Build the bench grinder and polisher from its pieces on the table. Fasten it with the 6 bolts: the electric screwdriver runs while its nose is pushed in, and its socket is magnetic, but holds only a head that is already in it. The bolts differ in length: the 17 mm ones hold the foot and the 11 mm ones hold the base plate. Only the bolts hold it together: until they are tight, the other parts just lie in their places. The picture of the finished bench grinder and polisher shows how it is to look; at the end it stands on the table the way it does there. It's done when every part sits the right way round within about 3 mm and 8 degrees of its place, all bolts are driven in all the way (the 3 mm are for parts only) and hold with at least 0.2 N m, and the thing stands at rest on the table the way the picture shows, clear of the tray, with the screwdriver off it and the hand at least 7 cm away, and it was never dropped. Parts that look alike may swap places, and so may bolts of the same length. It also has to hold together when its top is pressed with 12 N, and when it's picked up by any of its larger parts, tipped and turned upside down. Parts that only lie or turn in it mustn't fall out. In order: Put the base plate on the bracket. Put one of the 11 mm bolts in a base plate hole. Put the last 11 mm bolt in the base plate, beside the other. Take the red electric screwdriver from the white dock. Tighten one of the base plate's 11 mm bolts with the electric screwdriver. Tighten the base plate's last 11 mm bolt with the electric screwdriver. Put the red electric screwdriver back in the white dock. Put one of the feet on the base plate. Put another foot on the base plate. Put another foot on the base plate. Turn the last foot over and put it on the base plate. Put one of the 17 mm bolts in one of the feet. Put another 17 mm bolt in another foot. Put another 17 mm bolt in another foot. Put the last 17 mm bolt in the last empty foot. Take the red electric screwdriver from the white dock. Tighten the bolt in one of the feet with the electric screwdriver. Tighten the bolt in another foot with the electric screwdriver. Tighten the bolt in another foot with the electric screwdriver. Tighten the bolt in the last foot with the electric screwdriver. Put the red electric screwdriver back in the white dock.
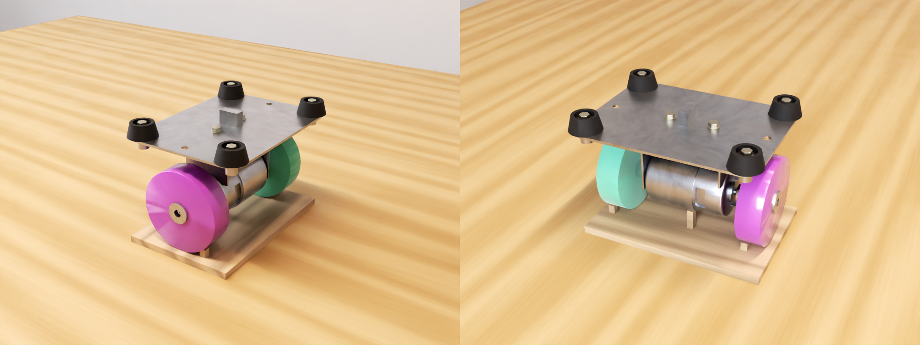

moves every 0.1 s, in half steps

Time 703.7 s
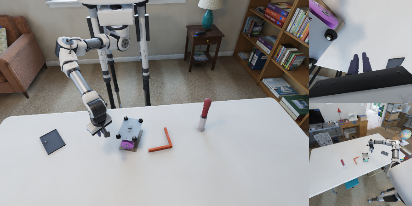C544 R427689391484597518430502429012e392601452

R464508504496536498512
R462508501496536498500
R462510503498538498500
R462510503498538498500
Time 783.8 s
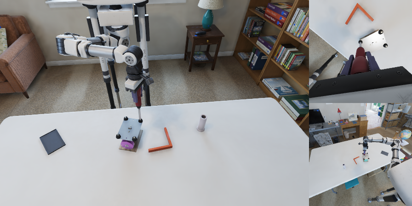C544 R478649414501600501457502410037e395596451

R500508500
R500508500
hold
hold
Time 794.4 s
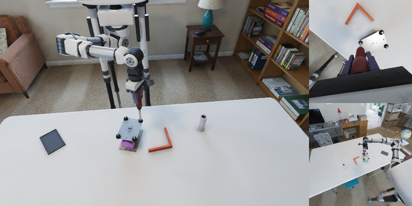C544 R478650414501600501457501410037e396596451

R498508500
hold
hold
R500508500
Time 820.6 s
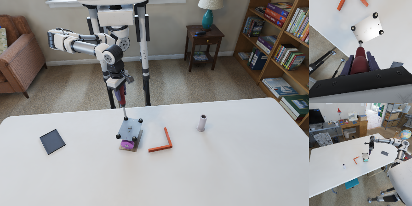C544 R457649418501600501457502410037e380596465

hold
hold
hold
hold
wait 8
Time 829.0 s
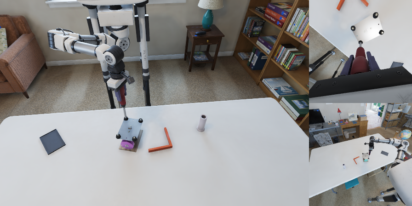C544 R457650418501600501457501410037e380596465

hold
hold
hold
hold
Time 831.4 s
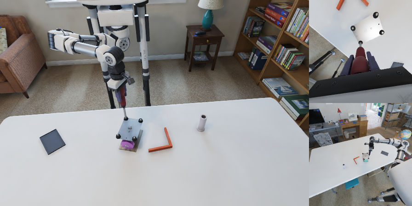C544 R457651418501600501457501410037e380596465

hold
hold
R500508500
hold
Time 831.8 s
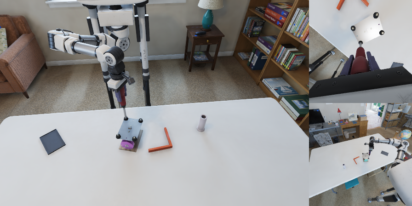C544 R457651418501600501458501409037e380596465

hold
hold
hold
Re502488504
hold
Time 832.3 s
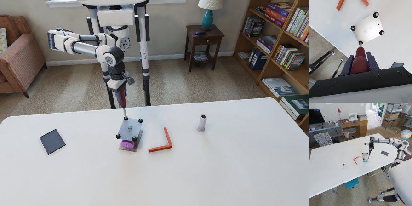C544 R457651418501600501457501410037e380595465

hold
hold
hold
hold
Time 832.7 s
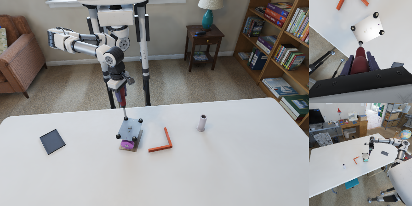C544 R457651418501600501457501410037e380594465

hold
hold
hold
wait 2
R500502500
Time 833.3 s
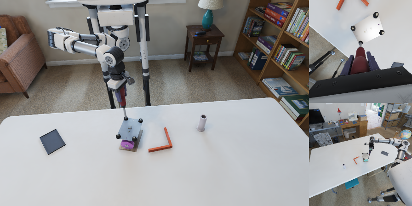C544 R457651418501600501457501410037e380594465

R500500500
R500496500
R498494500
R498490500
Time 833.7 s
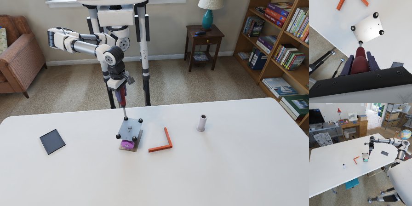C544 R457651418501600501457501410037e380594465

R500486500
R500486500
R500492500
hold
hold
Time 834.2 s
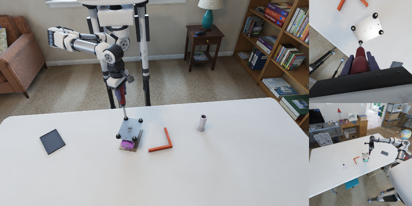C544 R457649418501600501457501410037e380593466

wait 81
R500496500
R500494500
R498492494
R497490486
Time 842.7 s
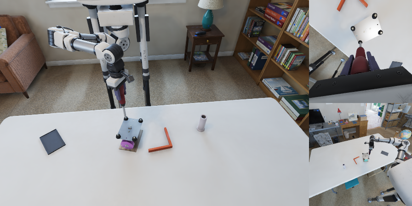C544 R457648417501600501457501410037e380593466

R494488472
R491488453
R486490437
R481494423
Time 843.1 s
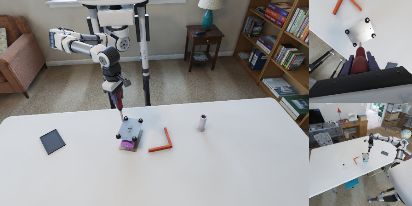C544 R454646406501600501457502410037e383594462

R482496417
R483498423
R486502437
R491502455
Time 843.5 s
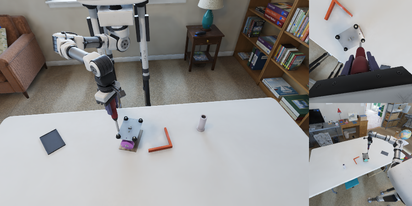C544 R451646390501600502457502410037e389596456

R494502474
R497502488
R498502496
R500502500
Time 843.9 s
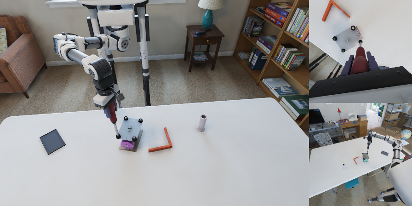C544 R450647388501600501457501410037e390597455

hold
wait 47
R500498500
R500500500
hold
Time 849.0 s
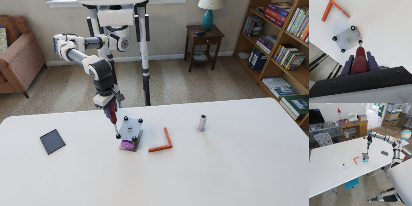C544 R450648388501600501457501410037e390597455

R500500500
R500500500
R500500500
R500500500
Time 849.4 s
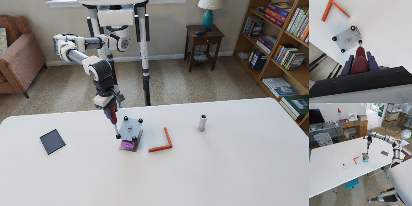C544 R450648388501600501457501410037e390598455

R500502500
R500502500
R500502500
R500504502
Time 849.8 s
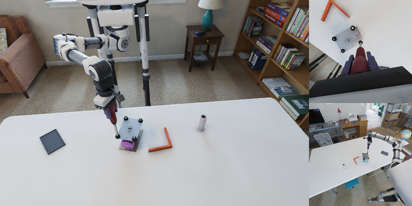C544 R450648387501600501457501410037e390598454

hold
R500506500
hold
hold
hold
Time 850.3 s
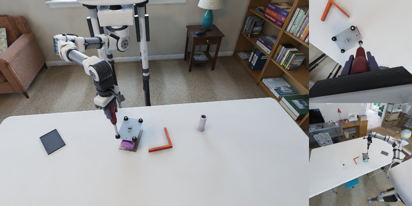C544 R450649388501600501457501410037e390598454

hold
hold
R500502500
hold
R500502500
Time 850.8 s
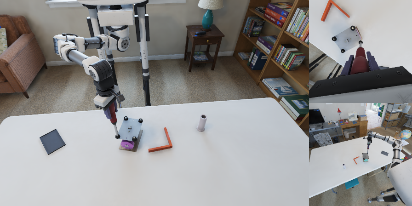C544 R450649387501600501457501410037e390598454

hold
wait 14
R500506500
R500508500
R500508500
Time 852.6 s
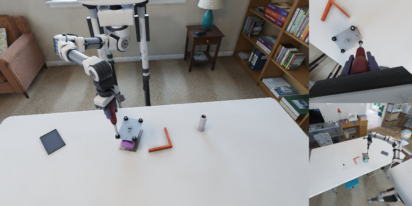C544 R450649387501600501457501410037e390598454

R500508500
hold
hold
hold
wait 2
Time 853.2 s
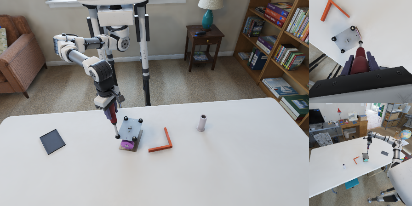C544 R450649387501600501457501410037e390598454

hold
R500502502
hold
R500502500
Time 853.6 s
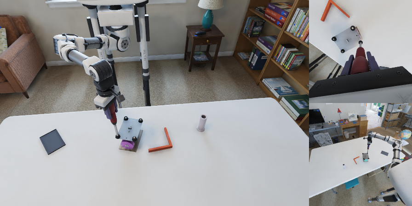C544 R450649388501600500457501410037e390598455

hold
hold
hold
hold
hold
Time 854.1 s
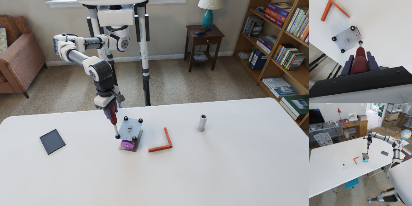C544 R451649387501600501457501410037e390598454

hold
hold
hold
hold
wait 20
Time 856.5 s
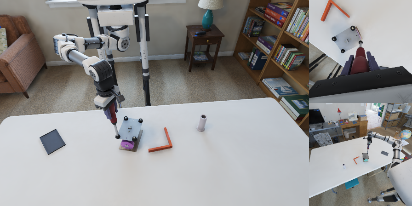C544 R451649387501600501457501410037e390598454

hold
hold
hold
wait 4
R502502500
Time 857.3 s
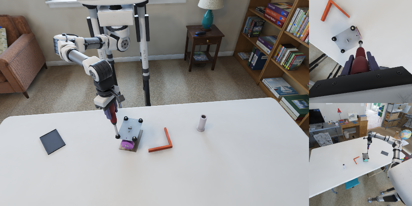C544 R451649387501600501457501410037e390598454

R502500500
hold
hold
R500498502
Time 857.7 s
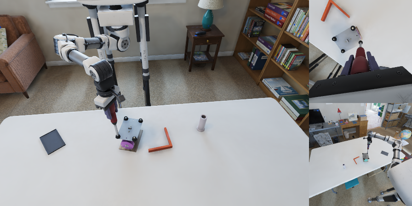C544 R451649388501600501457501410037e390598454

hold
hold
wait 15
R500498498
hold
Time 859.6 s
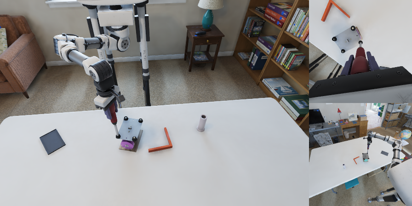C544 R451649387501600501457501410037e390598454

hold
R502498500
hold
hold
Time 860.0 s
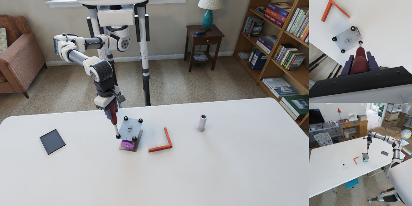C544 R451649387501600501457501410037e391598454

hold
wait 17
R500500500
R500506500
R500508500
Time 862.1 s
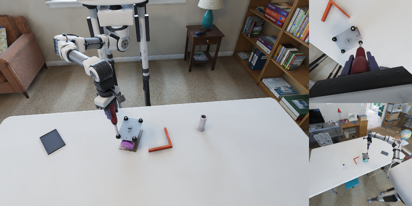C544 R451649387501600501457501410037e391598454

R500510500
hold
hold
hold
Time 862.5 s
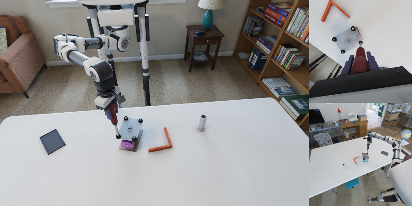C544 R451649387501600501457501410037e390598454

hold
R498508500
hold
R498508500
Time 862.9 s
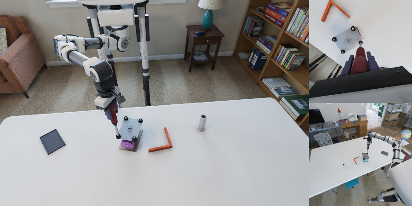C544 R451650387502600501457501410037e390598454

hold
R500508500
hold
hold
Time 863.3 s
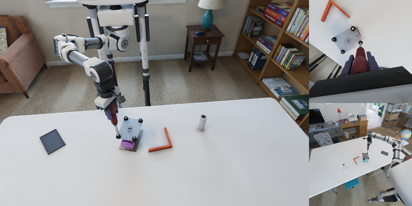C544 R451650387501600501457501410037e390598454

R498508500
hold
hold
hold
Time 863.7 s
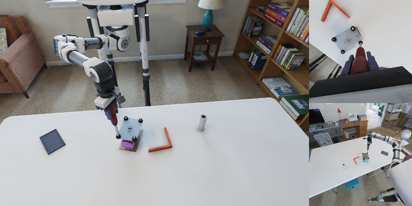C544 R451650387502600501457501410037e390599454

hold
hold
hold
hold
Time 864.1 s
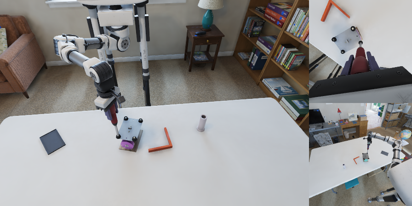C544 R451650387502600501457501410037e390599454

hold
hold
hold
hold
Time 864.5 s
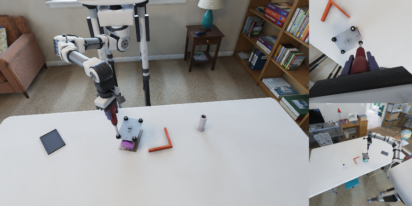C544 R451650387502600501457501410037e390599454

hold
hold
hold
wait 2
R500508500
